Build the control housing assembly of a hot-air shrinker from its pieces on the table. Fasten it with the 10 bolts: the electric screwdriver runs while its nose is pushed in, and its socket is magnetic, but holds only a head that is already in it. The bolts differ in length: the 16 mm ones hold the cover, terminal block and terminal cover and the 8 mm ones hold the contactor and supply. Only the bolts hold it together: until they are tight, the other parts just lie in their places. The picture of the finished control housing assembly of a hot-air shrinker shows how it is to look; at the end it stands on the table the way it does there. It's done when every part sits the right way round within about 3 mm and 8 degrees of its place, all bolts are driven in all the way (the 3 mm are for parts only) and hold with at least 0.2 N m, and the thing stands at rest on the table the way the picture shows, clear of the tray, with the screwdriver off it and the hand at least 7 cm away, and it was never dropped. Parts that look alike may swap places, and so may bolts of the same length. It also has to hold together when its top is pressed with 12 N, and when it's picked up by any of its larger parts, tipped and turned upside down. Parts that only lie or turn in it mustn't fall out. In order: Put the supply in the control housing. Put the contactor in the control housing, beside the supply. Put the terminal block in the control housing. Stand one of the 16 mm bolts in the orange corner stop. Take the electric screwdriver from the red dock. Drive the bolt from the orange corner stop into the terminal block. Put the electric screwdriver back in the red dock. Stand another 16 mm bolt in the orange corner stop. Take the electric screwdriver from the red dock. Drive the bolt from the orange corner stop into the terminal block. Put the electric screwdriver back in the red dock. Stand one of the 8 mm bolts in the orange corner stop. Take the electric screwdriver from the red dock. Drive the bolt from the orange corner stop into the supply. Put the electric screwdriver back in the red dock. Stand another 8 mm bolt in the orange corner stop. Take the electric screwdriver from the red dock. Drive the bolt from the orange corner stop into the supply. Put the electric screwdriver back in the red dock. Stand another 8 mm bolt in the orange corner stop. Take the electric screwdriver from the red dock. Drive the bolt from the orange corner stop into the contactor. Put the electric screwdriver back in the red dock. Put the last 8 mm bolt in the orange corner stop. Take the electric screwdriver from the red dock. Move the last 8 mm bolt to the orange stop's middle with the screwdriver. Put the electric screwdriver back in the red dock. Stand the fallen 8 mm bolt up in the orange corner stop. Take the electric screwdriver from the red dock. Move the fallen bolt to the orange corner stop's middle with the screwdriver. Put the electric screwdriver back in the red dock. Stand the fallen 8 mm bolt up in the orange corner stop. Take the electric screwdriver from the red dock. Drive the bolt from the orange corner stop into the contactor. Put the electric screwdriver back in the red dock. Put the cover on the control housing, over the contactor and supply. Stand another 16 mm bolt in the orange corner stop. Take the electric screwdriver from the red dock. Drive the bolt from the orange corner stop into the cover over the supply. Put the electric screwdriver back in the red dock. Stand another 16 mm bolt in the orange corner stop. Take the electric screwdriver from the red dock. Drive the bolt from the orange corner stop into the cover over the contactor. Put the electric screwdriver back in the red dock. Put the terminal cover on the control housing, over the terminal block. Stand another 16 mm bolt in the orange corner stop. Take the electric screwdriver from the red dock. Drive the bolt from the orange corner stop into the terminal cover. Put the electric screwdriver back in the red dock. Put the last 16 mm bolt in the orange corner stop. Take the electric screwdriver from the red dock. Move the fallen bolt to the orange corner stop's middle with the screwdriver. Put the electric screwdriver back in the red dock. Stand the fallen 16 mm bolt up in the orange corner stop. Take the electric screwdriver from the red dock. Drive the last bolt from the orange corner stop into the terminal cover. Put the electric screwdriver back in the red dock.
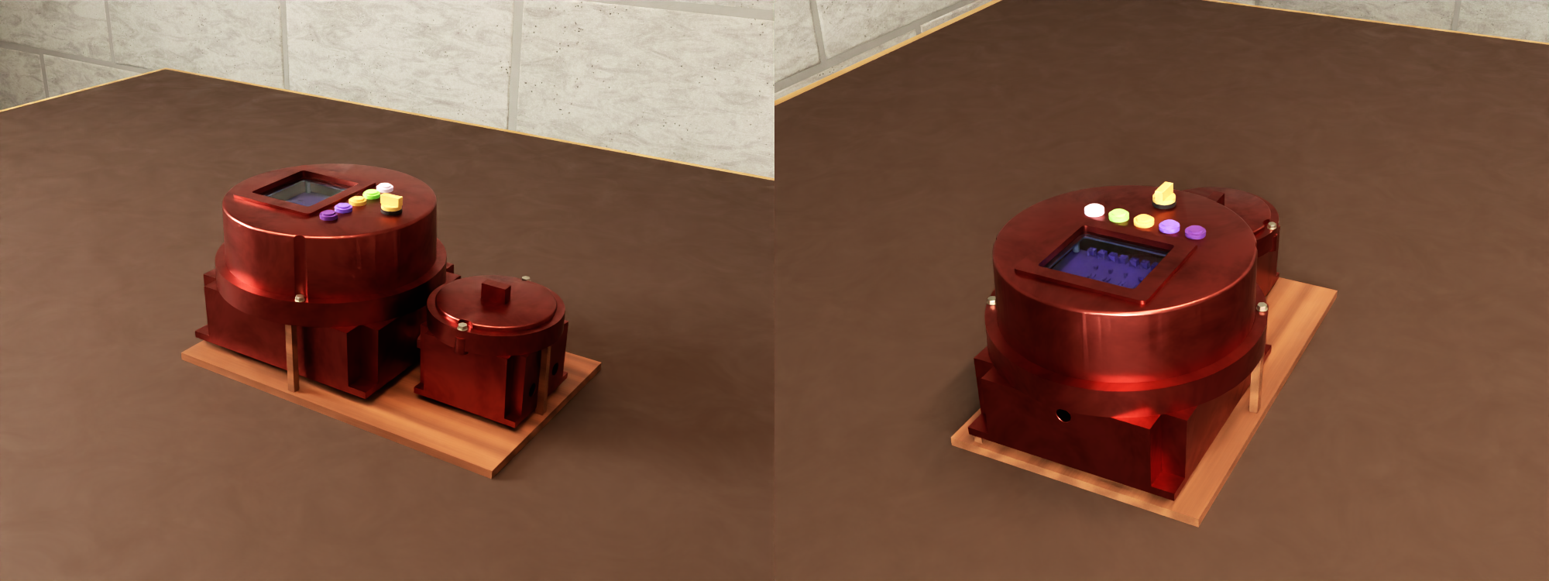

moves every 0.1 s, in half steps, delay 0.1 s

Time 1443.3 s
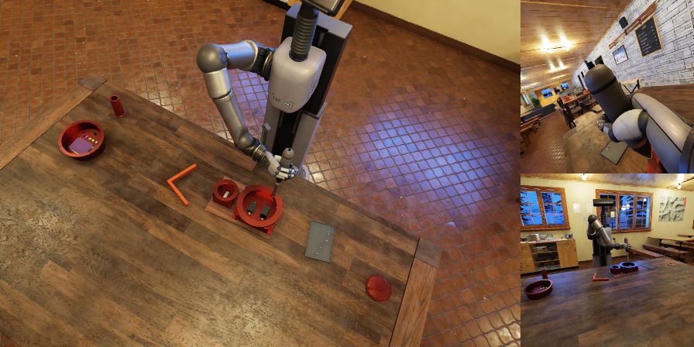C558 R553734398597524499503480402000t514540601i517548604m504547603r490546601e482668448

hold
hold
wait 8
R500504500
R498516497
